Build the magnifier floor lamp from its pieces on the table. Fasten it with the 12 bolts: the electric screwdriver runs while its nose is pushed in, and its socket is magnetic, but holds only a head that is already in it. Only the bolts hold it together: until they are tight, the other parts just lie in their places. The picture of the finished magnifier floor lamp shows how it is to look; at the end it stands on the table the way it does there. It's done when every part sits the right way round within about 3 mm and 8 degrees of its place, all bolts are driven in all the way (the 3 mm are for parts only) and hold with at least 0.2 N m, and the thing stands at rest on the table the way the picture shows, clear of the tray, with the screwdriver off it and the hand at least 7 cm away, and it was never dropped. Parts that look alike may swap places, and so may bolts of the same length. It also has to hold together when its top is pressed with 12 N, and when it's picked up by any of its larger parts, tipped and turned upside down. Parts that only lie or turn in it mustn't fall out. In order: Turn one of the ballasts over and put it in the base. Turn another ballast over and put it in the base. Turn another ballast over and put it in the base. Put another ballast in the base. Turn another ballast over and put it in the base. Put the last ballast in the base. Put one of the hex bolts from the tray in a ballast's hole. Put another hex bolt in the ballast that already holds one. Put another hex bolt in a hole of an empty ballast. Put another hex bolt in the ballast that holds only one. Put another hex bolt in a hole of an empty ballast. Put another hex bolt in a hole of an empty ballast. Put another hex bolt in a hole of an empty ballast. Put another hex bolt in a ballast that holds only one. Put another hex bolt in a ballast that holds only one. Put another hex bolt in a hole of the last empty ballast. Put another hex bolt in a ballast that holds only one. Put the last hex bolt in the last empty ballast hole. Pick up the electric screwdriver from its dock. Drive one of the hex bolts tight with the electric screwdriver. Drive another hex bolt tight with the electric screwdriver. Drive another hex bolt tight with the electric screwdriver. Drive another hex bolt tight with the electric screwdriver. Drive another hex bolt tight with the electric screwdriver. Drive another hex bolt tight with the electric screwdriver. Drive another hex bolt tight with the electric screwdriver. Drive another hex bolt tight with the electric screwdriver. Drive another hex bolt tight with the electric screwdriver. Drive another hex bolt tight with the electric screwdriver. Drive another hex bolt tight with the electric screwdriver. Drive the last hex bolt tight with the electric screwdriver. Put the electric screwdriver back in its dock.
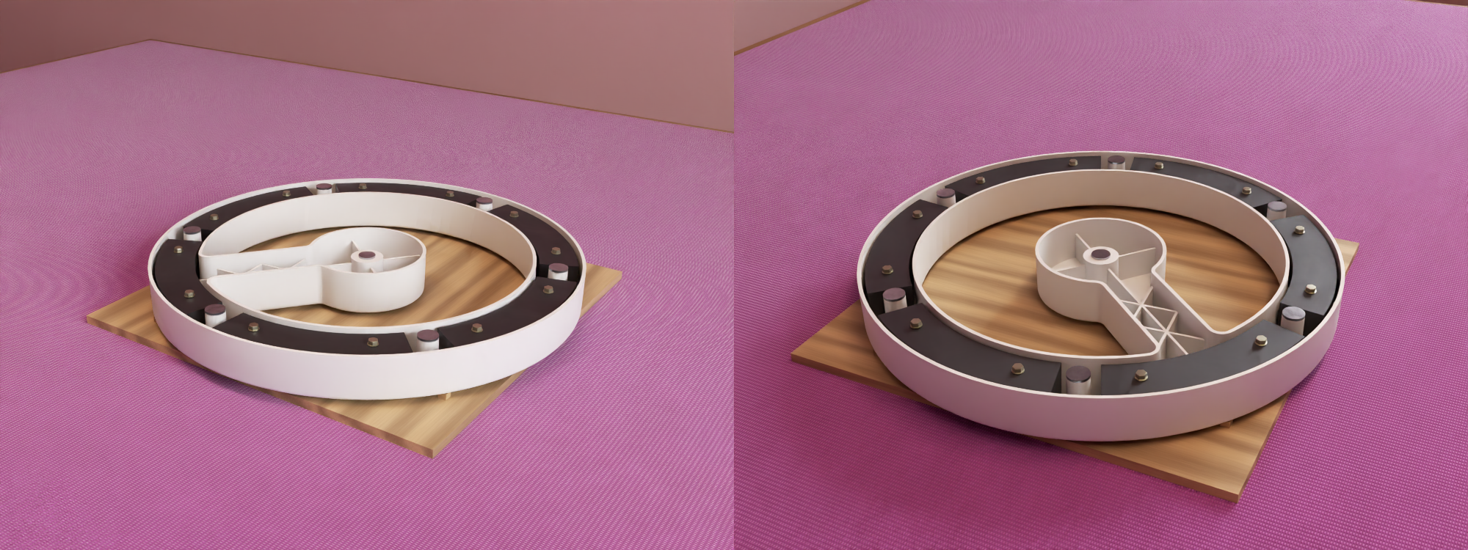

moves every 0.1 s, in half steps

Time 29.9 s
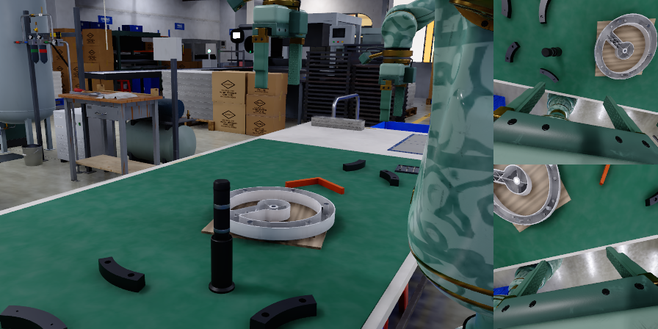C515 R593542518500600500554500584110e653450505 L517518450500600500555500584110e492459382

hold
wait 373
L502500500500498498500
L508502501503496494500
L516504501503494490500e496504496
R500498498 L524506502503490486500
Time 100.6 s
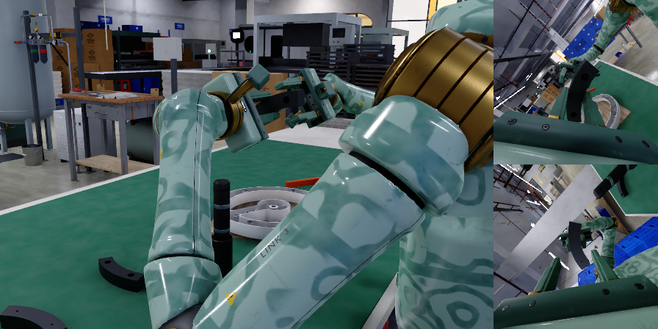C515 R522525452445501416543586473057e618541521 L513526439555500584541587473027e494572338

hold
hold
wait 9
R498500496500500500496
R495500490500498502500e488512497
R490498479500498502491
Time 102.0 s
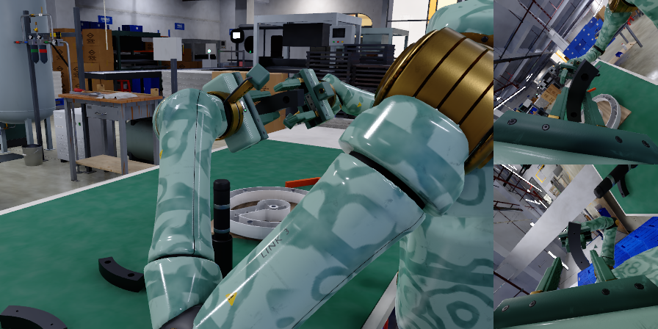C515 R521526450446500416542587473044e617542521 L513526439554500584541587473027e494572338

R481500466
R477500462502498502497
R481500466
R486500475
R490498481
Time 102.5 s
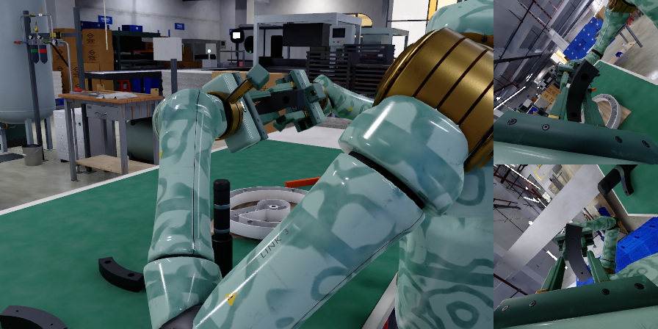C515 R515526442447500415542587474041e607544520 L513526439554500584541587473027e494572338

R493498485
R497498492
R500498498500500500503
hold
R502500500500500500460
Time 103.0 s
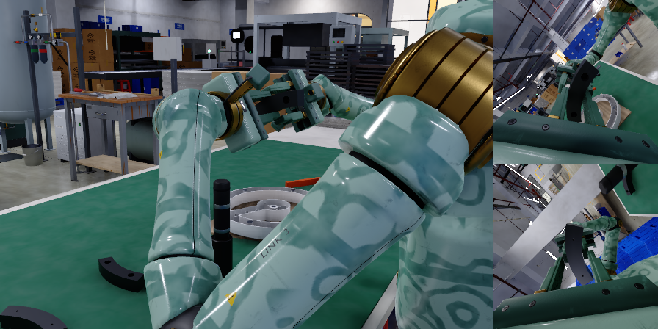C515 R515526440447500415542587474044e605544520 L513526439554500584541587473027e494572338

R502500500500502500460
R502498498500502500464
R502498498500500500500 L502498500
hold
hold
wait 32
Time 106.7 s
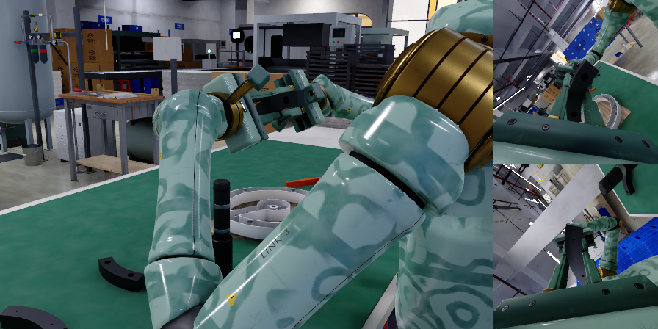C515 R515526440447500415542587474027e606544520 L513526439555500584541587473027e494572338

L500498500500500500515
hold
hold
R500496500
hold
R504496504 L499500492
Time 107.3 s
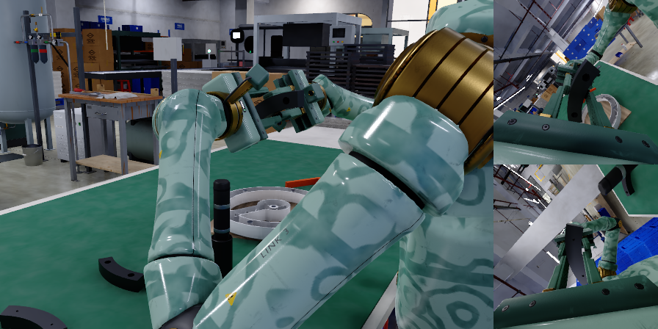C515 R515526440447501415542587474027e606544520 L513526439555500584541587473042e494572338

R509498513 L491500483
R506506521504500496500 L481500466498500502500e503496472
R498516524513500493500 L470504449497500506500
R490528527521500490500 L472508455495500516500
R485536533528500484500 L480512472488502525500
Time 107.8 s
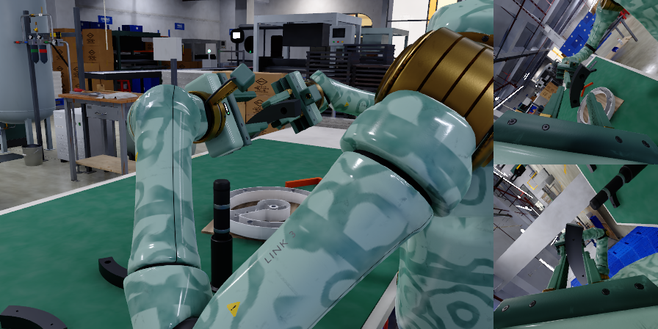C515 R514531447447515416548586486027e608540522 L507528429554508584534589470042e493569329

R482540541530500483500 L489514487485504531500
R482540545532500483500 L493516489483504533500
R482540543532500483500 L493514489483504533500
R482540541532500483500 L493514487483506533500
R484542543532500483500 L491514487483506533500
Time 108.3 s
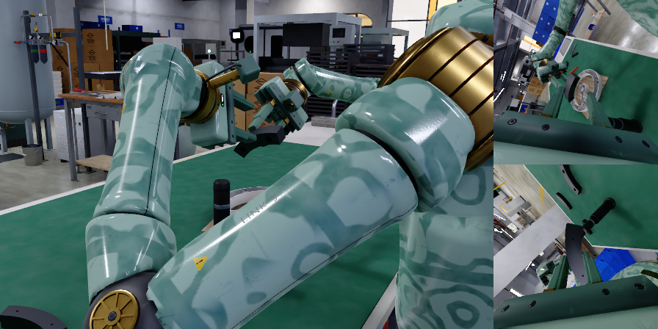C515 R509544459454549426563577512027e602530524 L504532426551537578504589455042e484557327

R484544543532500483500 L491514487483508531500
R484542543532498483500 L491514487483510531500
R484538543530498483500 L491514487483510531500
R484538545530500483500 L491512487483510531500
R484538545532500483500 L491512487481510528500
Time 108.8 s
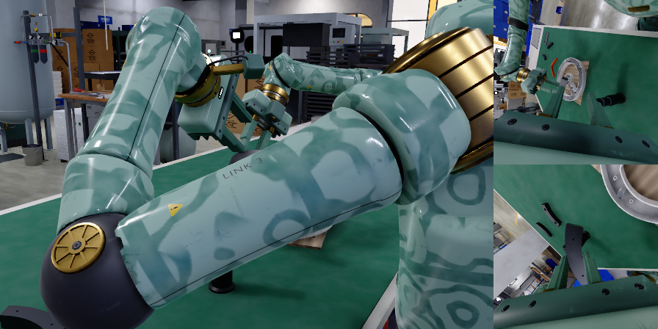C515 R504557471466576445575557533027e593524523 L501536423543563565475577442042e477546329

R484538545532498483500 L491512485481512528500
R482538545532498483500 L491512485481514528500
R482536545532500483500 L489512485482514526500
R486534545532498481500 L489512485482514526500
R488532545532498481500 L491512485480514526500
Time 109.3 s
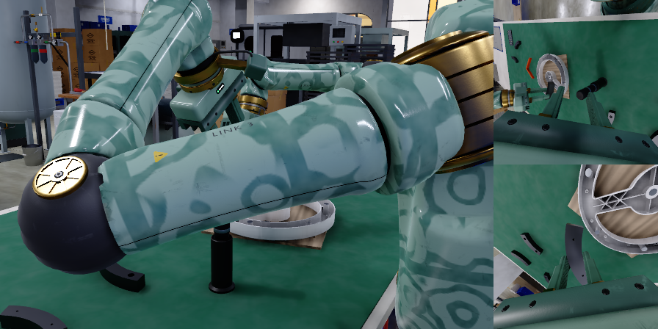C515 R499568484483594472582529549027e580518519 L498540419531583547449556435042e472535333

R488534545532498483500 L491512485480516526500
R488538543530498483500 L491510485480516524500
R486542543530498481500 L491510483478516522500
R489552533526498484500 L491508483478518522500
R494564522517498491500 L489508485478518522500
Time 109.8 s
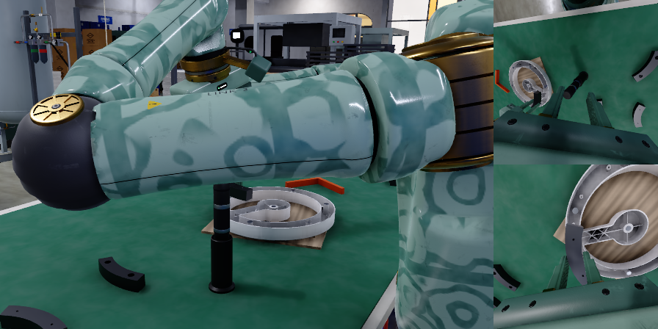C515 R495580495498600496584503554027e567518512 L496542415518595527430531436042e469524339

R499558510508500497500 L489510485476518522500
R500538502 L491508483476518520500
R502516500 L491506483478516518500
R502502496500498500500 L493504487481514514500
L497502492485510509500
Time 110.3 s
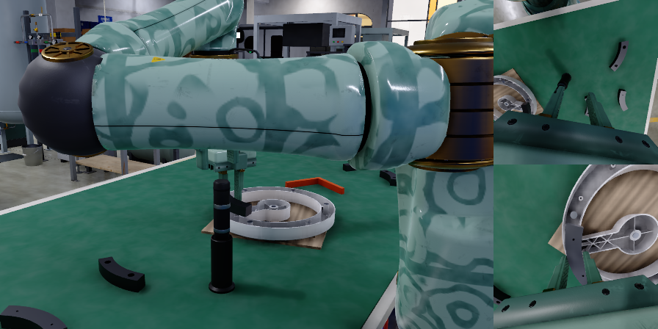C515 R495590497500600500584500555027e565523510 L493545412502600503417503445042e468514345

L497502494491506507500e499476506
L498502496496504504500
hold
hold
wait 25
R500496500
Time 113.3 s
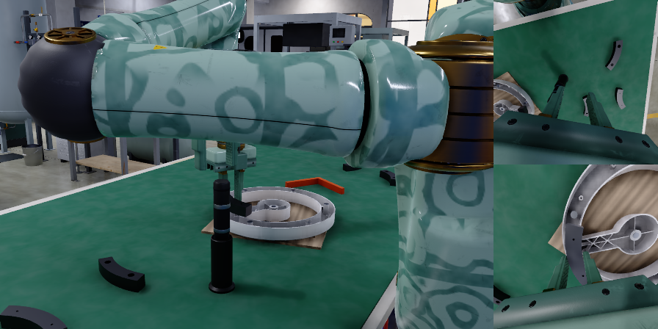C515 R495590496500600500584500555027e565523510 L492545411500600500415500447042e468512346

R498500500
R498504500
R496504502500502500500
R494504501
R496504500
